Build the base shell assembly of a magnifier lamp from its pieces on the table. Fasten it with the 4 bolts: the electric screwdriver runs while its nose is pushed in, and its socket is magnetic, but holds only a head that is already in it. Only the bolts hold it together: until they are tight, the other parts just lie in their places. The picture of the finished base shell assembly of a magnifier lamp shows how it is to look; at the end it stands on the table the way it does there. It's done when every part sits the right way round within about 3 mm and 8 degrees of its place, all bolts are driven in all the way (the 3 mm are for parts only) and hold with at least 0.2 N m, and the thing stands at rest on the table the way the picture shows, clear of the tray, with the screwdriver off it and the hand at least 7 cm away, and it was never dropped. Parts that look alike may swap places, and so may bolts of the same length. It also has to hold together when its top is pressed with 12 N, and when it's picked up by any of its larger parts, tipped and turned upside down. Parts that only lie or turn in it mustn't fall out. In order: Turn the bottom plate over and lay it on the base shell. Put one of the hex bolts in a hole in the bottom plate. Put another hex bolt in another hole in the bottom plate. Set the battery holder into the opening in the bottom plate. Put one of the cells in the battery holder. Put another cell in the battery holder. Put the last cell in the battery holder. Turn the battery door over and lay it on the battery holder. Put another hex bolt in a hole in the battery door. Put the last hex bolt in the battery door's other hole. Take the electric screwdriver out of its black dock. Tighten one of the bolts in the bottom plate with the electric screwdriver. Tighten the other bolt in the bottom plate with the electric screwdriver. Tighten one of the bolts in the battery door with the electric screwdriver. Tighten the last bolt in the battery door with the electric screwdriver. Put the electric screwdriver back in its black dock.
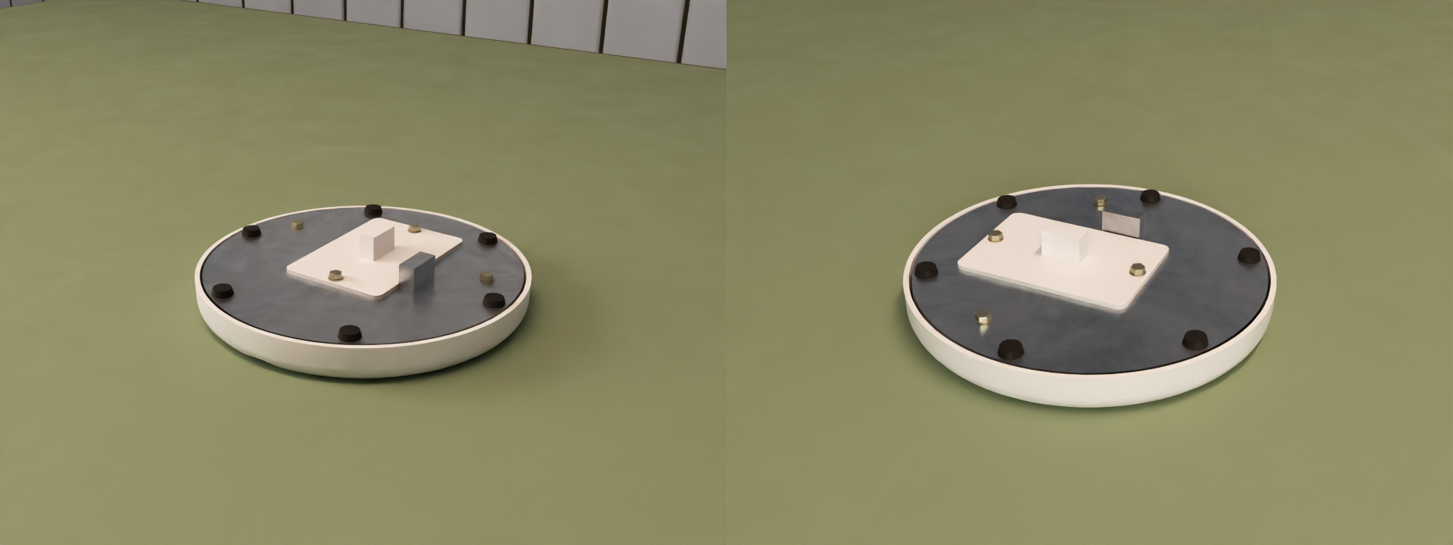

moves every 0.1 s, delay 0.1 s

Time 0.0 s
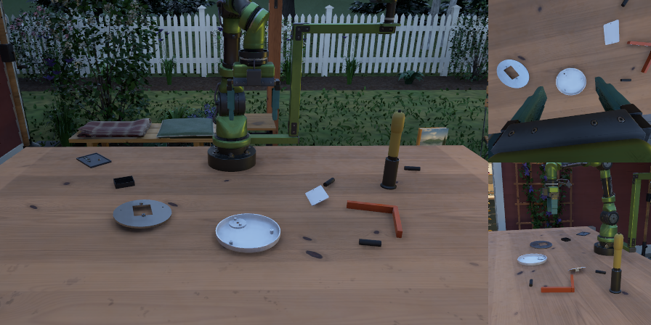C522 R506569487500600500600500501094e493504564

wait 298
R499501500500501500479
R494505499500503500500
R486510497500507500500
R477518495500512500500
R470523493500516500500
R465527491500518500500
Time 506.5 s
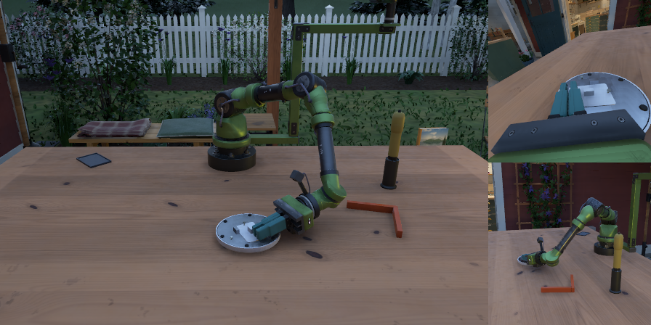C522 R507626448415520451450498587006e547558529

hold
hold
hold
hold
hold
hold
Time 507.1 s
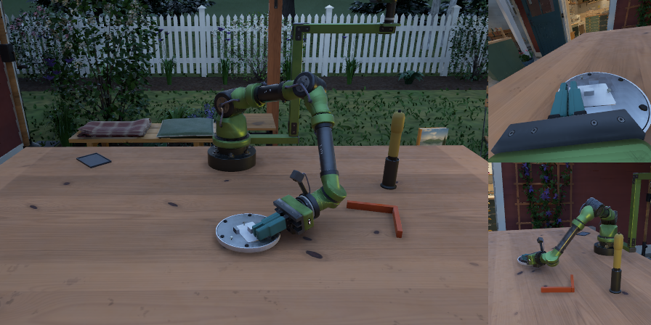C522 R507626448415520451450498587006e547558529

hold
hold
hold
hold
hold
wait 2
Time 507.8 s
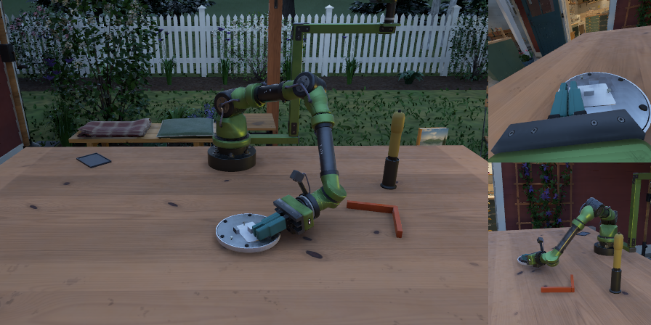C522 R507626448415520451450498587006e547558529

hold
hold
hold
hold
hold
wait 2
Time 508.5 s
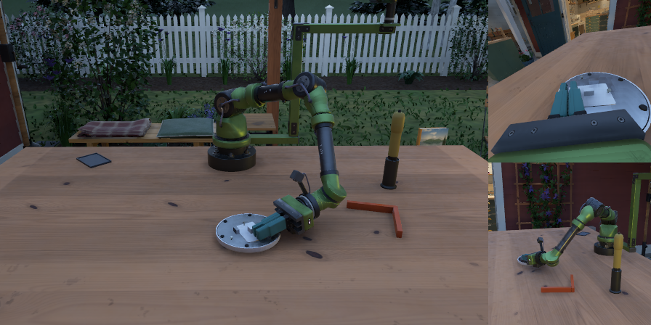C522 R507626448415520451450498587006e547558529

hold
R500500499500500500514
R500500499500500500507
hold
hold
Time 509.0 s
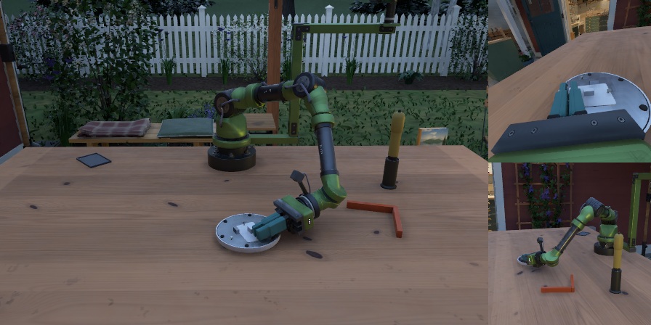C522 R507626448415520451450498587014e547558529

R500500500500500499495
R500500500500500500495
hold
hold
hold
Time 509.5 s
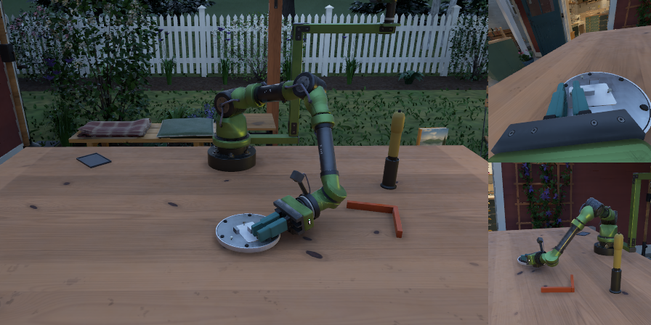C522 R507626448415520451450498587015e546559529

hold
hold
hold
hold
hold
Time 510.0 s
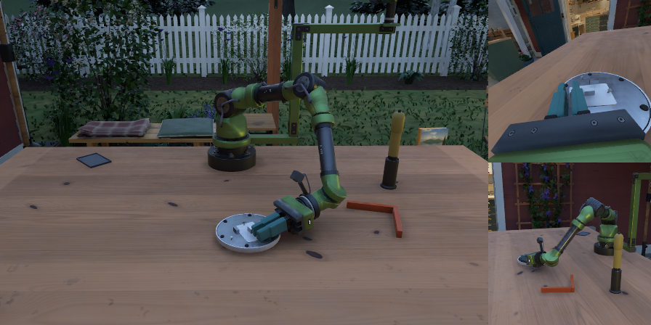C522 R507626448415520451450498587013e546559529

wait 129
R500498501
R501492501
R504485503500500499500
R508482508503501497500
R513485514507504493540
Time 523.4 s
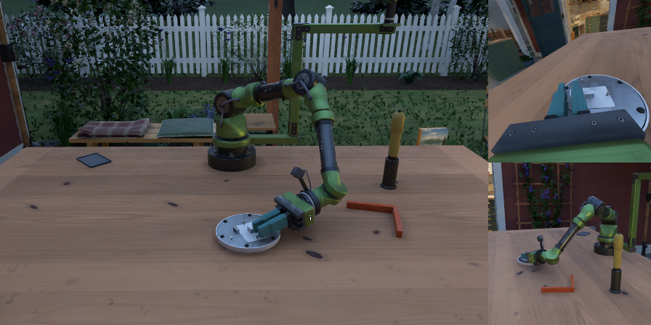C522 R508623449415520451450498587013e546556530

R519494522513507488540
R523501529518510483540
R529504535522512479540
R534504539525512475539
R538503541525511473500
